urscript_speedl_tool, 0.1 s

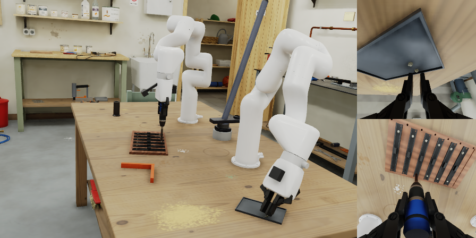R -46 381 1515, -1 100 1, -36 -1 93, 31. L 321 520 933, -41 86 -29, 57 0 -82, 13. Camera 560, 2 27 96, 100 -7 0

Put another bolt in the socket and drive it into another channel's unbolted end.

speedl(in_tool([-0.001, -0.002, 0.014, 0.00, 0.00, 0.00]), a=5) # right
rq_move(255) # right
speedl(in_tool([0.010, -0.005, 0.013, 0.00, 0.00, 0.00]), a=5) # left
rq_move(218) # left
